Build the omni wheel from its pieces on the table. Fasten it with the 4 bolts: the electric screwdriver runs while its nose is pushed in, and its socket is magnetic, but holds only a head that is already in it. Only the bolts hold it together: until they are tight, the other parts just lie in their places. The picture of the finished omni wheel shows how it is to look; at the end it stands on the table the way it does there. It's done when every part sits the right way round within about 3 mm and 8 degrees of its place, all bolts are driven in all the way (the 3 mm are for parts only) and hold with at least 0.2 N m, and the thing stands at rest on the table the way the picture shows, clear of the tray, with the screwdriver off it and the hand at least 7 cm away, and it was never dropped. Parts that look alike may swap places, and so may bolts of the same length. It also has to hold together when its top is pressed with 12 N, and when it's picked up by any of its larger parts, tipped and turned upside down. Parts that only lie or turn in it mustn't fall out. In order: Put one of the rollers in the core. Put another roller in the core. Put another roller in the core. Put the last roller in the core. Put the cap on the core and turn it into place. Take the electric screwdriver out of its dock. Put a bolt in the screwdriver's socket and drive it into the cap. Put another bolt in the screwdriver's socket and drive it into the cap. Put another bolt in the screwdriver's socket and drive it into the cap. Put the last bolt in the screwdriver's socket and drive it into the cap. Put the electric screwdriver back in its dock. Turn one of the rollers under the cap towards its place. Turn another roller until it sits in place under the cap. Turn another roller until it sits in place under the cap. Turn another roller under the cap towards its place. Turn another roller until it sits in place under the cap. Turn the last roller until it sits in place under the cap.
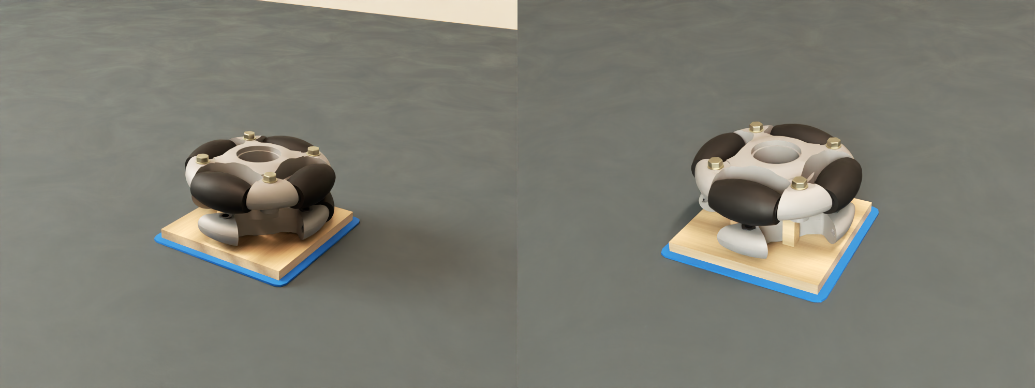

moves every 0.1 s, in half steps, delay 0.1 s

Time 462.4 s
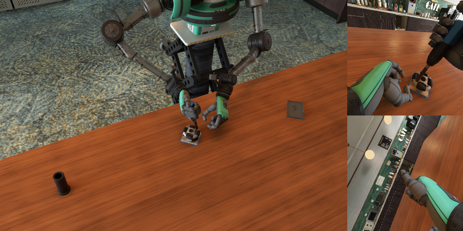C545 R531712470586480453457520412000t565595580i522545577m505543576r488540574l471552577e438678549 L537753488435571473462499592013t518473606i518433608m506456574r490460566l479461560e608715594

R484494488507502491500
R487486490503500496500
R489484493504500497500
R496490497
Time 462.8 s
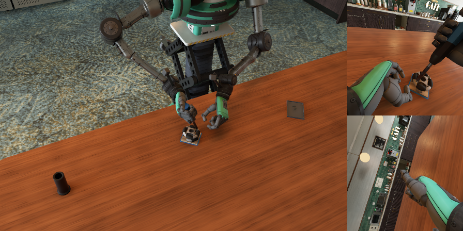C545 R527711468585477452458527413000t565595580i522545577m505543576r488540573l471552577e437676549 L537753488435571473462499592013t518473606i518433608m506456574r490460566l479461560e608715594

R500496500
R500498500500500500500
R500498500
hold
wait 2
